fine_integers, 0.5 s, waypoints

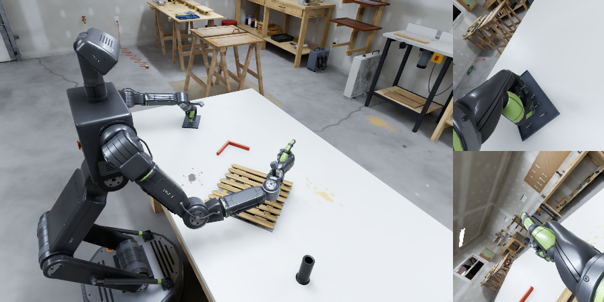R 652 -228 226, 25 96 10, 96 -26 13, 0, tips 69 93 79, 22 39 72, 5 33 61, -11 31 59, -28 40 71. L 556 450 10, 3 -3 -100, -66 -75 0, 0, tips 17 -36 106, 18 -58 108, 6 -44 74, -10 -40 66, -21 -40 59. Base. Camera -56 -1004 942, 41 70 -59, 88 -48 4
65158,-22811,22620,-12628,-11087,-15472,0,6884,9295,7910,2170,3946,7165,541,3262,6095,-1097,3059,5924,-2758,4021,7105,55624,45041,1011,29286,-10979,629,0,1748,-3636,10590,1838,-5767,10773,624,-4386,7420,-984,-4027,6626,-2138,-3957,5932,0,0,0

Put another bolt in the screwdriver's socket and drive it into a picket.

65042,-22612,22613,-12661,-11122,-15448,21,6472,9523,7938,2193,4100,6720,536,3570,5613,-1118,3275,5559,-2770,4091,6958,55627,45064,991,29288,-10980,632,0,1758,-3665,10595,1807,-5739,10752,611,-4412,7378,-987,-4056,6586,-2123,-3958,5938,-1,6,-1
